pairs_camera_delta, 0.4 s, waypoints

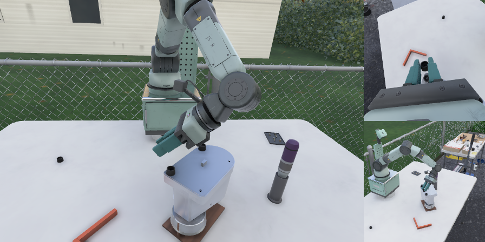R -50 62 501, -75 53 39, 15 -44 89, 22. Camera 551, 4 -89 -45

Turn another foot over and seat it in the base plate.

position x=+65 y=+34 z=-32 rotation rx=+1.4 ry=-13.1 rz=+10.0 grip=-22
